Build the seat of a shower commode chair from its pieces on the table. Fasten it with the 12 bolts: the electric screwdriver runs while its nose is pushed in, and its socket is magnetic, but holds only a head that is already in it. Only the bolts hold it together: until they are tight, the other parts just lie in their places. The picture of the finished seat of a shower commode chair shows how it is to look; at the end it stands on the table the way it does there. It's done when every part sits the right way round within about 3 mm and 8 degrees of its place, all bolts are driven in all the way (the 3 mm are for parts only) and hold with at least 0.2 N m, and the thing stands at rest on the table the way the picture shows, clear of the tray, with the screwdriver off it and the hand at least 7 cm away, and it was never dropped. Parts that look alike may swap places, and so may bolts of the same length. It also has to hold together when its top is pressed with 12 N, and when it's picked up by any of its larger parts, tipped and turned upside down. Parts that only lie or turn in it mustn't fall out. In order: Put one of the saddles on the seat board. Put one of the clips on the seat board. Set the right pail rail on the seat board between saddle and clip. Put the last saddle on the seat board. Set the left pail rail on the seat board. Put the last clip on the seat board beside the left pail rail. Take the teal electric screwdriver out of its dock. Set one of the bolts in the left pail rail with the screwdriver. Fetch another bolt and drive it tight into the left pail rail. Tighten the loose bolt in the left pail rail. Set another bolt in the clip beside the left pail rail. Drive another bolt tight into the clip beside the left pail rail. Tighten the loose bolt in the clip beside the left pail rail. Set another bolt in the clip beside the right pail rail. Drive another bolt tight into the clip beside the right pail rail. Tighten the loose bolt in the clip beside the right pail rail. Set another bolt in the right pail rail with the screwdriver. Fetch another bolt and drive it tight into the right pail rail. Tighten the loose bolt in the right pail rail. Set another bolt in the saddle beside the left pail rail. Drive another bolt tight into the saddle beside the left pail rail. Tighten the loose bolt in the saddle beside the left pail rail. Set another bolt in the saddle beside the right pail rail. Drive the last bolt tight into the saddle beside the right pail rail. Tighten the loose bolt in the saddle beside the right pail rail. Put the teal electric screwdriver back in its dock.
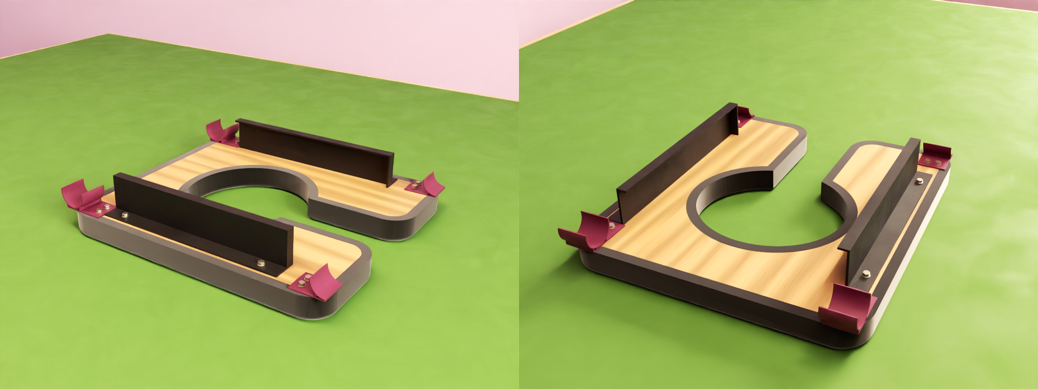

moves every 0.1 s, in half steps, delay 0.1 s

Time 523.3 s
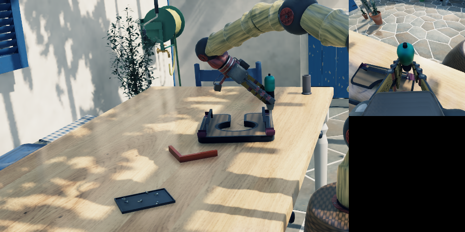C515 R571607686573568510512501401030e580530599

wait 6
R501496496
R500496494
hold
R500496497
R500498497
hold
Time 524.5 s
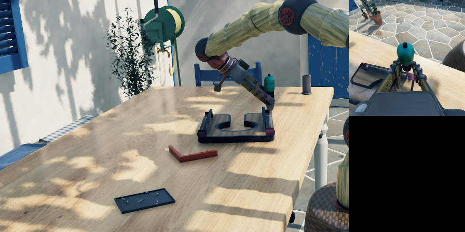C515 R571607686573568510512501401030e580530599

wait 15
R501496499
hold
R500498497
hold
R500498497
R501498499
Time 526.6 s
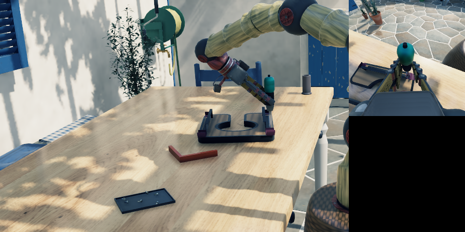C515 R571608686573568510512501401030e580530599

R501498499
R503498497
R501500496
hold
R500496497
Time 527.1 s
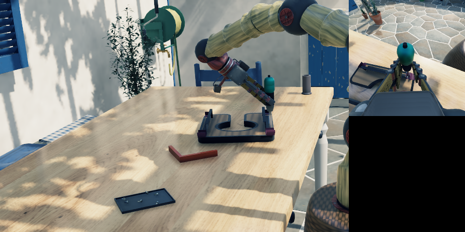C515 R571608686573568510512502401030e580530599

R501498499
hold
hold
hold
hold
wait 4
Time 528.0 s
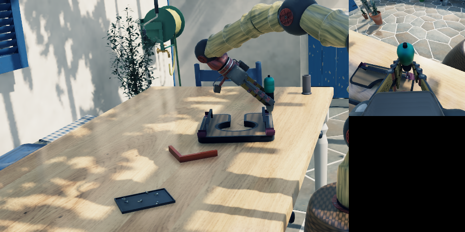C515 R571608686573567510512501401030e580530599

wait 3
R503500497
hold
R501500496
hold
hold
R501498496
R503498494
R504498496
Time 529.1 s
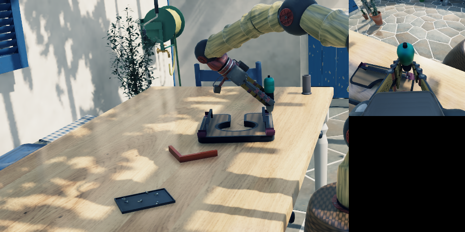C515 R571608686573567510512502401030e580530599

R504500498
hold
R503500500
hold
R501498499
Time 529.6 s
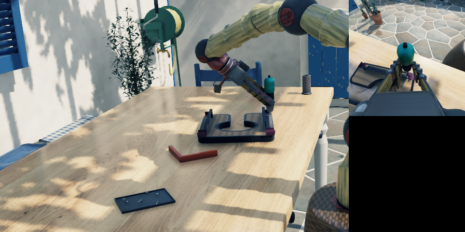C515 R571608686573568510512501401030e580530599

R500498497
R501498496
hold
hold
R503500497
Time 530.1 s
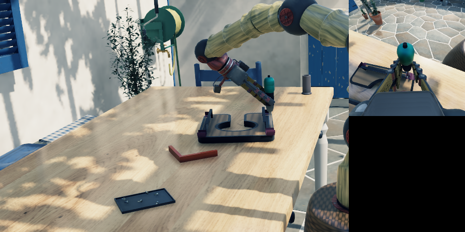C515 R571608686573567510512502401030e580530599

hold
hold
R503498497
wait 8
R501500496
R501504496
R503504497
R503504497
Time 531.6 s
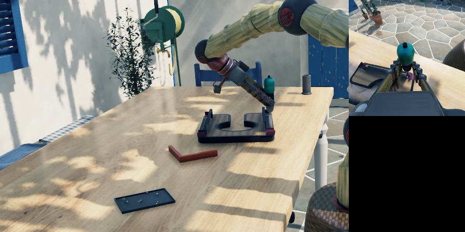C515 R571609686573567510512502401030e580530599

R503504497
R503504497
hold
hold
hold
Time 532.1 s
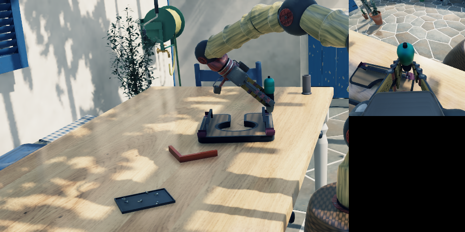C515 R571609686573567510512502401030e580530599

hold
hold
hold
R503500497
R503496497
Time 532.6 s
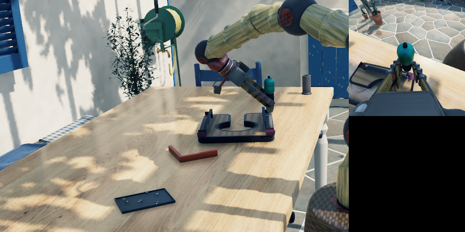C515 R571609686573567510512502401030e580530599

R503494497
hold
R503498497
hold
hold
hold
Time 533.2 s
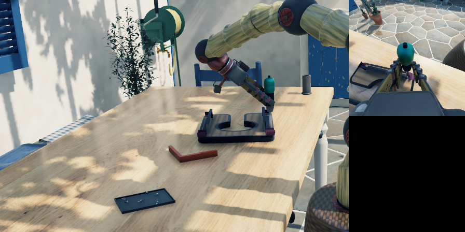C515 R571609686573568510512502401030e580530599

R503500497
R503502497
R503504497
R503504497
R501504496
R501504496
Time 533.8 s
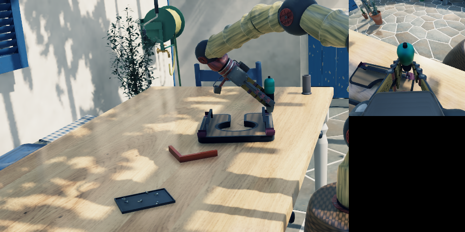C515 R571609686573568510512502401030e580530599

R503506497
R503506497
hold
R503506497
hold
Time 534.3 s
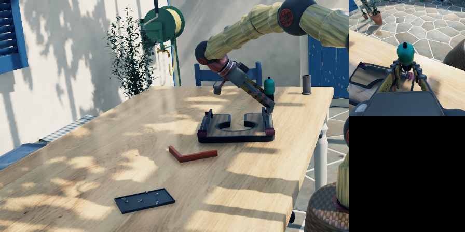C515 R571610686573567510512502401030e580531599

hold
hold
hold
hold
hold
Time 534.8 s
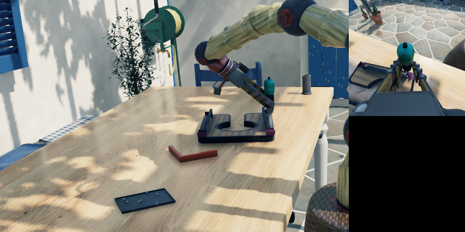C515 R571610686573567510512502401030e580531599

hold
hold
hold
hold
hold
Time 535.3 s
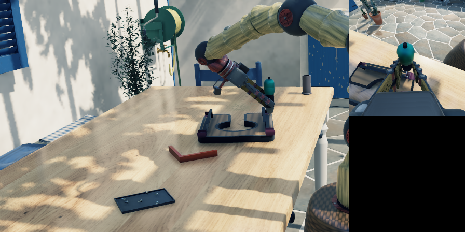C515 R571610686573567510512502401030e580531599

hold
R501502496
hold
R503502497499500501500
hold
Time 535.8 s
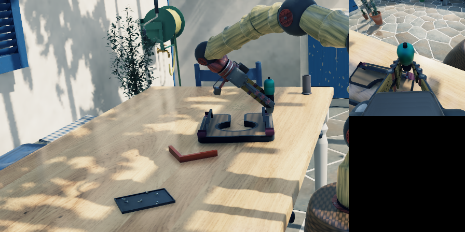C515 R571610686573567510512502401030e580531599

hold
hold
R501504496
hold
hold
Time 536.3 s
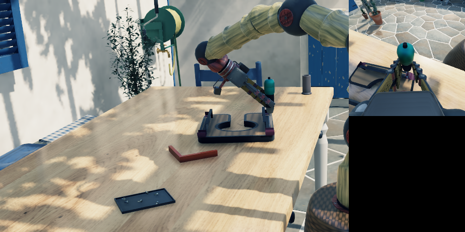C515 R571610686573567510512502401030e580531599

R501498496
R501494499
R507494501495500509500
R519498506492500520500
R530500509490500529500
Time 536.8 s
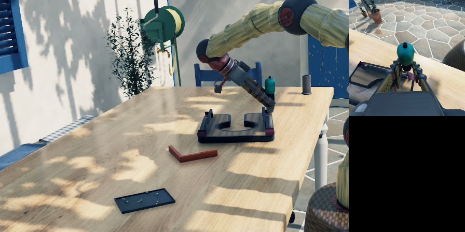C515 R572609687569572507512499401030e582529599

R534502510488500533500
R534502510488500533500
R533504512488500530500
R529502510491500527500
R521498506495500520500
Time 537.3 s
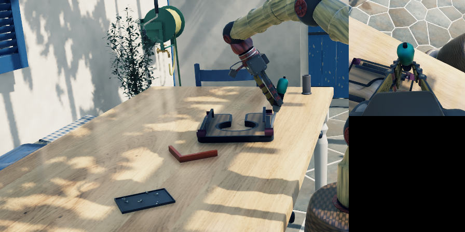C515 R580610690547588498513491401030e591525599

R513492504499500510500
R506486500
hold
R503490497
hold
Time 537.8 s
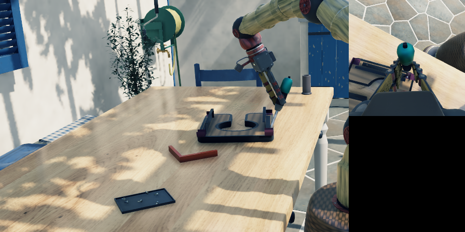C515 R582610690540591497513491401030e594524599

hold
hold
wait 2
R496494496501498496500
R490494493504498490500
R484492491507500484500
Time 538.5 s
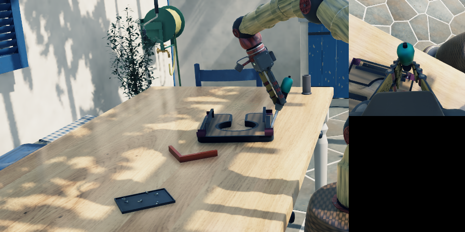C515 R582609691541591497514491401030e594524599

R483492489508500483500
R483490489509498481500
R483490489509498481500
R480490489508500480500
R480492489508500480500
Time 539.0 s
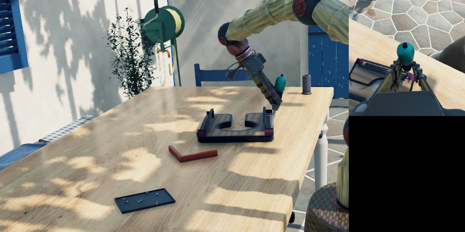C515 R577608688555583504514496401030e589525597

R481494491508500480500
R481492491509498481500
R483492489508498483500
R481492491507500484500
R481492494502500489500
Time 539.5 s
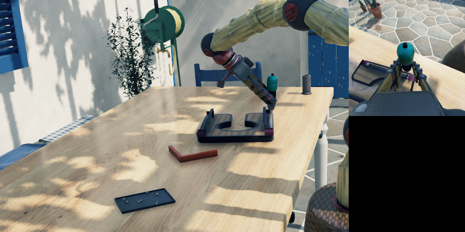C515 R572607686569572510514500401030e583527598

R481494496503500494500
R486496498501500499500
R491496497
hold
hold
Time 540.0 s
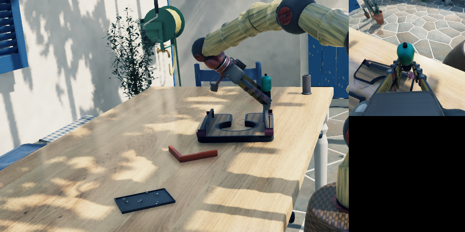C515 R568607686573568511514501401030e579529599

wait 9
R500496497
R500498497
R500498497
R500500497
R500500497
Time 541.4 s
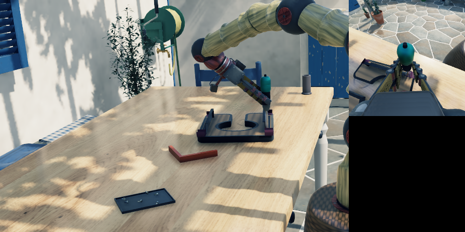C515 R567607686573568511514501401030e579529599

R501502496
R501500496
R503502497
R503504497
R503506497
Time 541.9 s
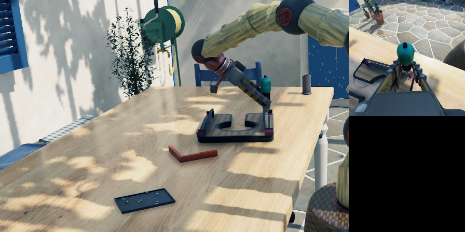C515 R567608686573568511514502401030e579530599

R503506497
R503506497
hold
R503504497
hold
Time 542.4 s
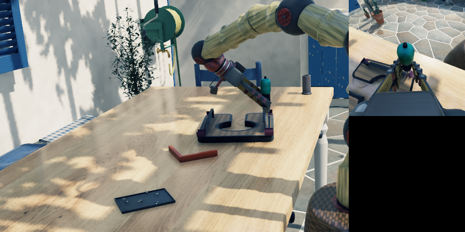C515 R567609686573568511514502401030e578530600

R504506496
R504506496
R503506497
R503506497
hold
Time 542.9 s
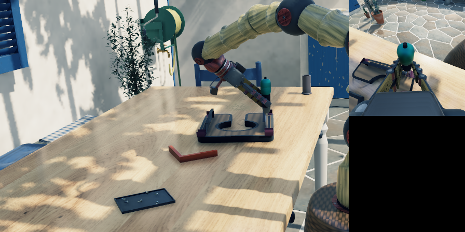C515 R567610686573568512514502401030e578530599

R504506496
hold
hold
hold
hold
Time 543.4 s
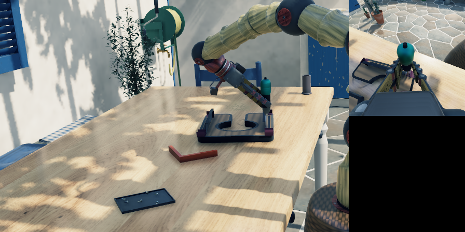C515 R567610686573568512514502401030e579530599

hold
hold
hold
hold
hold
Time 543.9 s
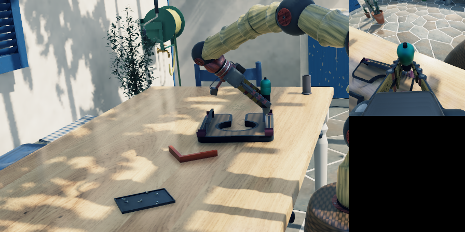C515 R567610686573568512515502401030e578530599

hold
hold
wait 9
R503500497
R501494499
R510496498500500508500
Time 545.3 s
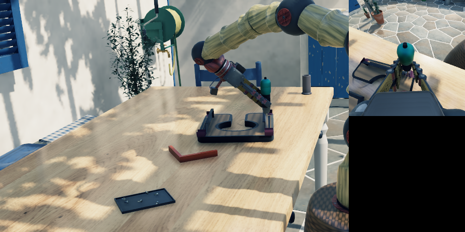C515 R567610686573568512514502401030e578530599

R522498494502500521500
R532498492507500531500
R536500490507502534500
R535502492505502535500e555482456
R534504490505500532500
